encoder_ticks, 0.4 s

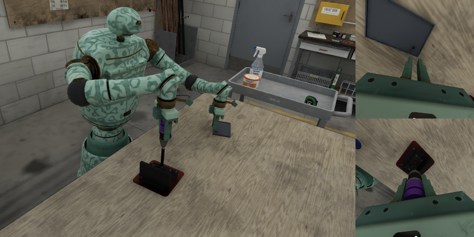R joints 115 43 -89 86 140 -123 27, 574 -258 221, 0 0 -100, 86 -51 0, 35. L joints 68 22 -42 77 106 -139 -59, 599 190 49, -2 -6 -100, 54 -84 4, 13. Torso joints 217. Base. Camera 1030 -970 784, -43 75 -50, 84 53 9
3354,2538,1035,3030,3642,650,2355,35,2823,2295,1575,2930,3252,461,1382,13,217,0,0,2048

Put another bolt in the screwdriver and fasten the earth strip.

3350,2538,1036,3031,3638,653,2354,25,2814,2291,1582,2929,3210,441,1255,13,217,0,0,2048
